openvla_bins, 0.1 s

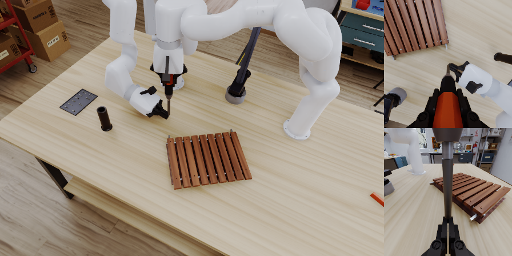R -122 -62 1081, 84 54 2, -43 69 -59, 2. L -85 -179 919, -7 62 78, -100 -6 -4, 31. Camera 887, 8 -62 -78

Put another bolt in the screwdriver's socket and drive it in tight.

128 128 128 128 128 128 0 128 127 127 128 128 128 0
